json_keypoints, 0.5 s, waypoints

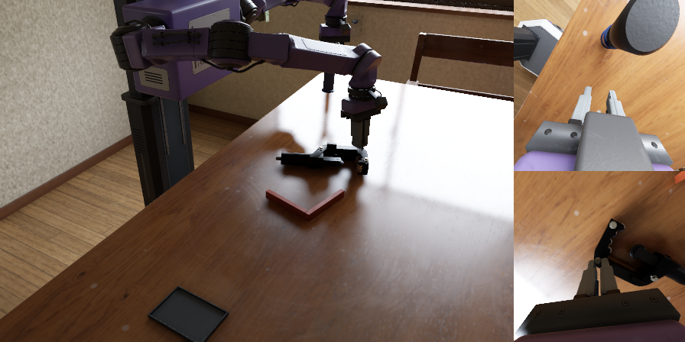R 601 -11 54, 10 -4 -99, -50 -87 -1, 11. L 381 331 139, 0 1 -100, 87 50 1, 30. Camera 880 -1028 600, -43 73 -53, 87 50 -1
{"right": {"points": [589.1, -5.8, 173.6, 608.7, 2.6, 54.5, 593.2, -24.1, 54.1]}, "left": {"points": [380.5, 330.0, 258.9, 402.8, 343.8, 139.1, 359.1, 318.5, 138.7]}}

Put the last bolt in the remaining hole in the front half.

{"right": {"points": [580.8, 2.1, 172.1, 606.2, 2.7, 54.0, 592.1, -21.8, 54.2]}, "left": {"points": [381.0, 329.8, 258.7, 403.3, 343.6, 138.9, 359.6, 318.3, 138.5]}}
